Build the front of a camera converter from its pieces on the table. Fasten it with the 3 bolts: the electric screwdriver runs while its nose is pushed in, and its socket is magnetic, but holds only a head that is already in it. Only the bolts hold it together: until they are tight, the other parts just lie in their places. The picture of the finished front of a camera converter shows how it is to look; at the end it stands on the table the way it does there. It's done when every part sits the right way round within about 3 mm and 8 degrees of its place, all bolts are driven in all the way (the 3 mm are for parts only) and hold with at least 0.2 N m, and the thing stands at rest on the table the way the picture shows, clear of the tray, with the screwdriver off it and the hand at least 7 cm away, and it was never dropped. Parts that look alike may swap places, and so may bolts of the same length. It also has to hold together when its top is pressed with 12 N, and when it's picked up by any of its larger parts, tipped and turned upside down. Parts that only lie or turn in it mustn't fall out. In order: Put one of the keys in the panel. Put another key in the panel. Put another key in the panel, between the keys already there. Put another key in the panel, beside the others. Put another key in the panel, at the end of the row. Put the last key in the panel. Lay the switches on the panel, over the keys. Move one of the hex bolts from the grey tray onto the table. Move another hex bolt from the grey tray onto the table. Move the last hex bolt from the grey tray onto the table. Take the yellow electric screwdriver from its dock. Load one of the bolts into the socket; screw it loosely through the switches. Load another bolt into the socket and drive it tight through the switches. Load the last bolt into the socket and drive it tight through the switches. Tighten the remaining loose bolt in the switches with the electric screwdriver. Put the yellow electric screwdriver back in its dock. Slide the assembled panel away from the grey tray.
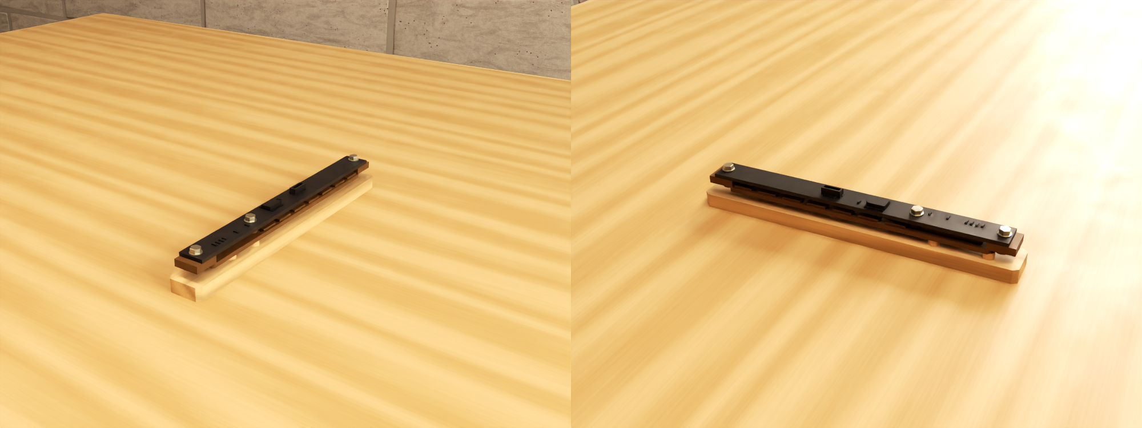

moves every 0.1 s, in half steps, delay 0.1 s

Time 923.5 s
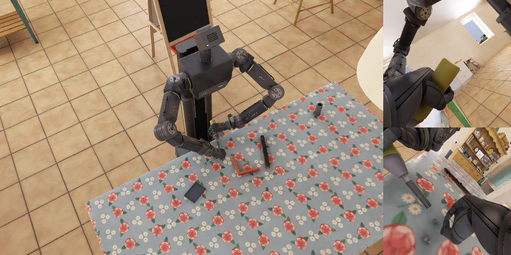C553 R517933515510599502598489515000t514534590i516542591m505538553r491536547l482535543e444834498 L500929562434575491571566524000t514464601i518459605m505464601r490462603l477461590e603871593

hold
hold
hold
Ll500502500
hold
L500498502498500498500
Ll502503499
hold
hold
hold
Lt502478489
hold
hold
Ll502503499
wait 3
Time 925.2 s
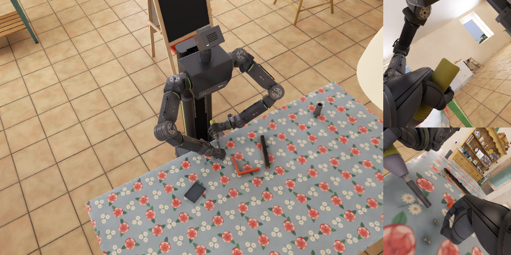C553 R517933515510599502598489515000t514534590i516542591m505538553r491536547l482535543e444834498 L500929562435575491572566523000t514464601i518459605m505464601r490462603l477461591e603871593

Ll503504498
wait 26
R500500502 L500500500
R502508502500496500500 L492506494498498500500
R502518502500494500500 L484512485496498500500
R502524502500494500500 L483514483494498500500
R502522504500494500500 L484514485
R500514504 L492512490
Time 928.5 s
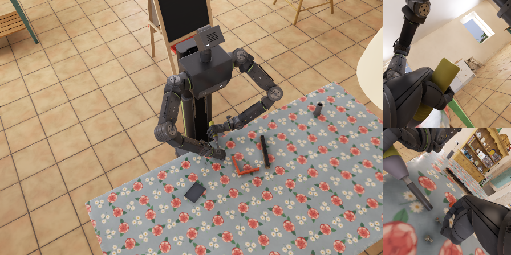C553 R517936515510599502598489517000t514534590i516542591m505538553r491536547l482535543e444837498 L498931560434575489571566523000t514464601i518459605m505464601r490462603l477461591e601873592

L496510492498498498500
L500508492i497526484
R500500502 L502506492
L504502490
L504500490t501478490l503503499
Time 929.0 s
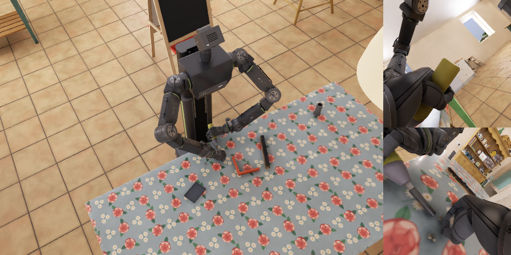C553 R517938515510599502598489519000t514534590i516542591m505538553r491536547l482535543e444840498 L497934557435575488571566523000t514464601i518459605m505464601r490462603l477461591e598875591

hold
hold
Lt501478489
Ll504504498
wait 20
L502498500502500500500
hold
hold
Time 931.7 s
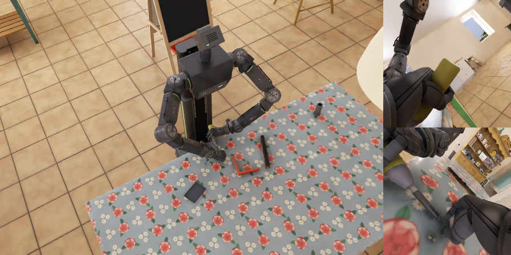C553 R517938515510599502598489519000t514534590i516542591m505538553r491536547l482535543e444840498 L498934556435575487572566523000t514464601i518459605m505464601r490462603l477461591e598875590

L500498502
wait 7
L502498502
hold
L502498500
L502498496
L502496494
R500502502 L502496494
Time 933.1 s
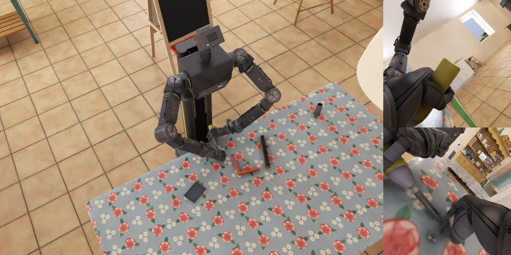C553 R517938515510599502598489519000t514534590i516542591m505538553r491536547l482535543e444840498 L498934555435575488572566523000t514464601i518459605m505464601r490462603l477461591e598874590

R500508502
R500510502 L502498498
R500510502
R500512502
R500514502 L502500498
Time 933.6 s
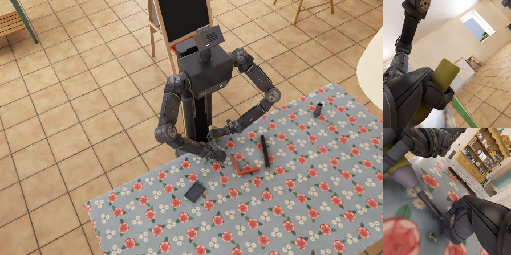C553 R517939515510599502598489519000t514533589i516542590m505538553r491536547l482535543e444841498 L499934554435575488571566523000t514464601i518459605m505464601r490462603l477461591e598874589

R500514502 L502500496e496496490
L502500494
hold
hold
hold
Ll503503498
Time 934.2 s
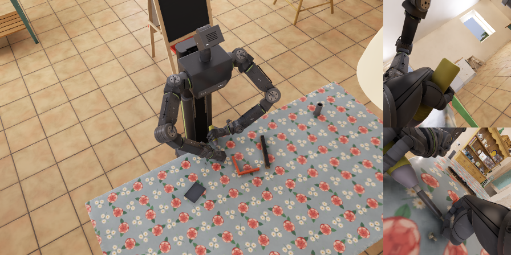C553 R517939515510599502598489519000t515533589i517542589m505538553r491536547l482535543e444842498 L499934554435575487571566523000t514464601i518459605m505464601r490462603l477461591e598874589

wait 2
Ll502502499
Ll501502499
hold
L502500496
Lt502478490
L502500494
L502500492t502478489
hold
Ll500502499
